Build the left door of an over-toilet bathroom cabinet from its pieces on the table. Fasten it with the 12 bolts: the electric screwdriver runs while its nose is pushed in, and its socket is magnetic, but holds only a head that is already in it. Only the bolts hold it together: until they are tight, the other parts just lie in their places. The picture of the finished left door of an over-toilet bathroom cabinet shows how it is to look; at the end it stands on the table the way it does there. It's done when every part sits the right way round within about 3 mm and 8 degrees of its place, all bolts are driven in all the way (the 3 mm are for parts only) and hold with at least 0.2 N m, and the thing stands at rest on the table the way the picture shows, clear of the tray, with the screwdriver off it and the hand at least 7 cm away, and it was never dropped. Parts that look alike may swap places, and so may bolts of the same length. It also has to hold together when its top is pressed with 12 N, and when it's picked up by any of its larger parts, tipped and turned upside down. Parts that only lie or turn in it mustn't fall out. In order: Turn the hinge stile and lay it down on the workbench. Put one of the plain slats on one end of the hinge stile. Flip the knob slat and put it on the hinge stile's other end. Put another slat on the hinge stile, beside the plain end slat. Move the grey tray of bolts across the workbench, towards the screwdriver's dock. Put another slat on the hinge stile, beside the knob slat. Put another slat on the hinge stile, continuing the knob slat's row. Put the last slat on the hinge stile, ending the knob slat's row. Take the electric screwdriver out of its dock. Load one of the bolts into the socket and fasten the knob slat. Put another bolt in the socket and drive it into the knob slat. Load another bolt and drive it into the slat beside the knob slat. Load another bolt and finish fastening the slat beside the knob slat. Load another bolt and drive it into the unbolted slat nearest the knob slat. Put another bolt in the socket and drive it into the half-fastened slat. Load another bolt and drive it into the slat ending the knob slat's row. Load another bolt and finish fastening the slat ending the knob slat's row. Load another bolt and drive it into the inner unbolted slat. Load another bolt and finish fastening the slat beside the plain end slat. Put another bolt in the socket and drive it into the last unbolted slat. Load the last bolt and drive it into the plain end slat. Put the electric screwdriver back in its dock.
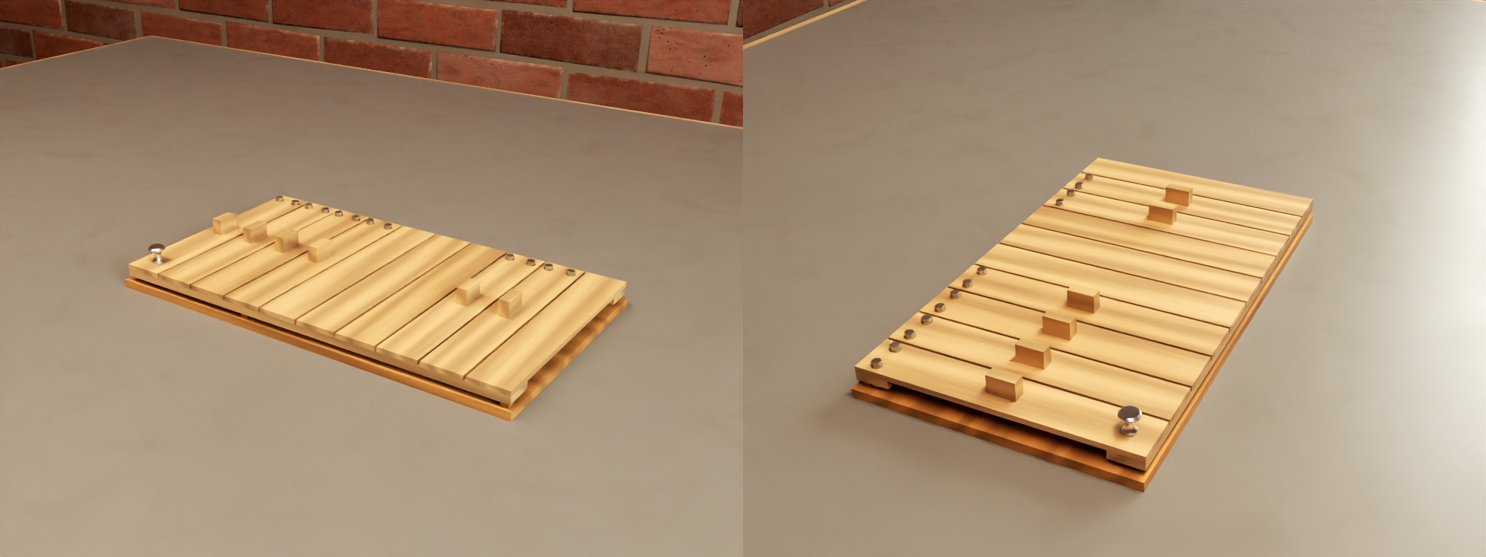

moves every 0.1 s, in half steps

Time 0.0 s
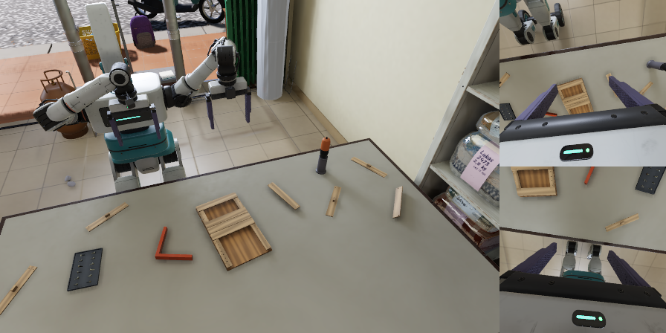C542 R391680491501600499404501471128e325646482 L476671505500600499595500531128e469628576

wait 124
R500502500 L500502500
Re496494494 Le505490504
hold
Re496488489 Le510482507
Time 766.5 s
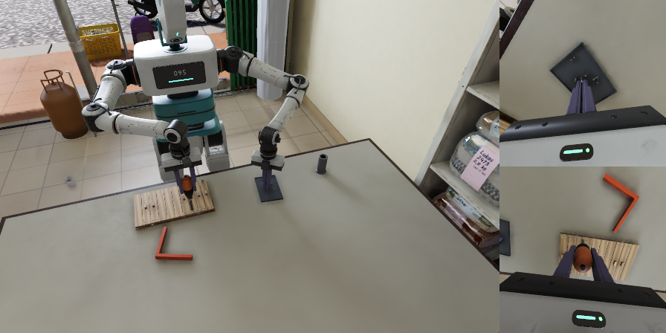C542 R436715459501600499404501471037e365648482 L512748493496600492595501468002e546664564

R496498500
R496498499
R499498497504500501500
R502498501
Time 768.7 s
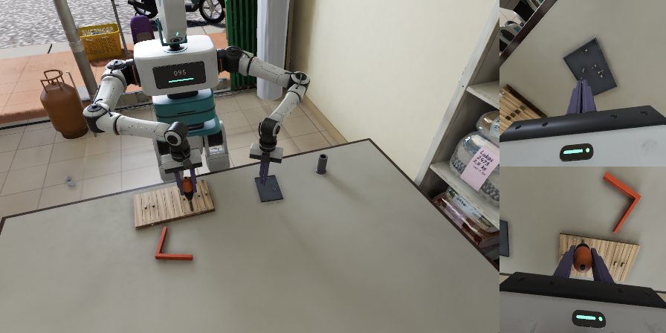C542 R437716459501600499404500471037e365648482 L506737492487599489599511487002e548662566

L434492487503436540500e501506513
L428494482506432543500
L426492481511432548500
R499510502 L426492481517434550500
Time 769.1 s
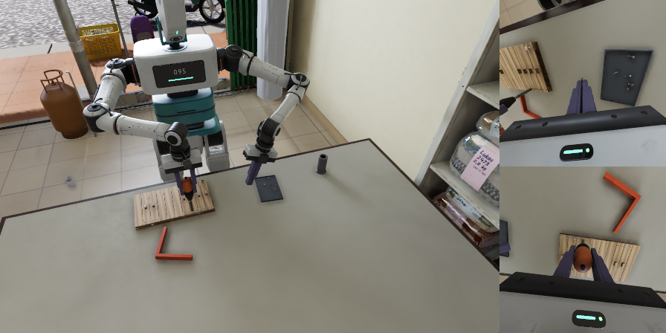C542 R437717459501600499404500471037e365648483 L491735489464591482584541536002e547665568

L429490478519436550500
R499510502 L430488476525438551500
L432488477529442552500
L432490477532444554500
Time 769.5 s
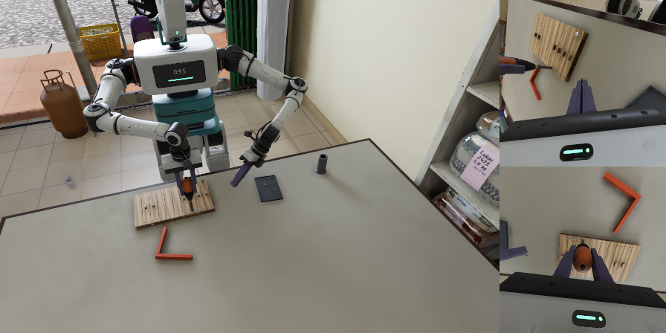C542 R437717459501600499404500471037e365648483 L477733485444579475544554572002e545670568

L434490478536448555500
L435488479541452555500
L435490479542456556500e482534491
R499510502 L438494477541462553500
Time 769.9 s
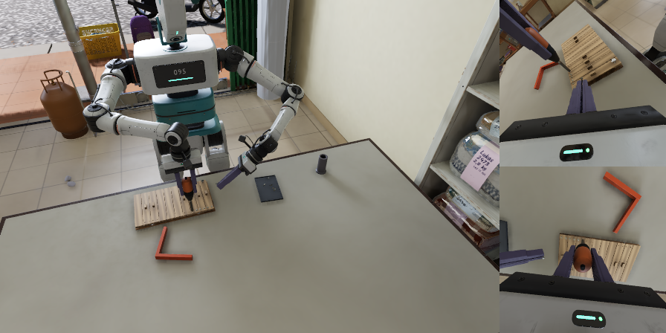C542 R437717459501600499404500471037e365648483 L460731480423556470486531594002e542678567

L442498479537470547500
R500510500 L444504478529478535500
R498510499 L444514478521486523500
L444518478510494513500
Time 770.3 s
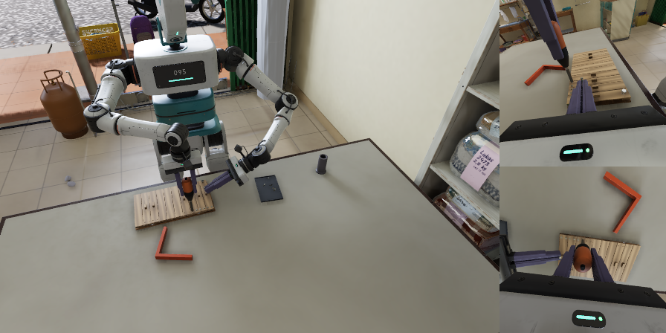C542 R437717458500600500404500471037e366649483 L449731475415542467465504594002e535686563

L446522479503498503500
L452524481
L458526486
R499510502 L470524490
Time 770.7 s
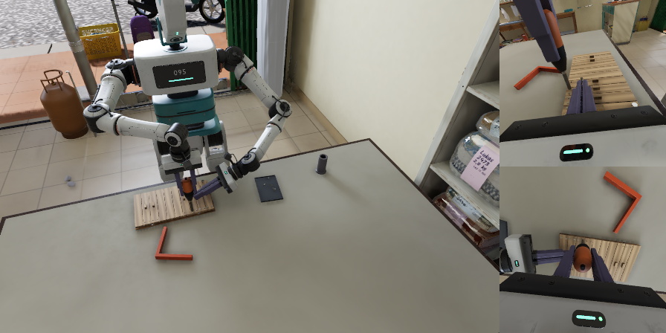C542 R437717458501600500404501471037e365649483 L438736471414540467464500593002e528691557

L481520494
L491516496
L497510497
R497510501 L499504497
